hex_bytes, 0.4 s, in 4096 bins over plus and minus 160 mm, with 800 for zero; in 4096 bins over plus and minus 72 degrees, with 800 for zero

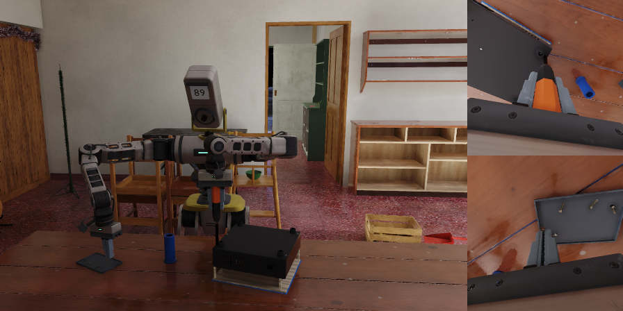R -459 651 1337, 8 100 -3, -89 8 45, 2. L -61 441 1265, 1 100 0, -100 1 7, 27. Base. Camera 702, 0 21 98, 100 1 0

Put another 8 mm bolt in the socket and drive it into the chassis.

4F55365C9A2981A570FFF8008088168008057FFEE6800800800
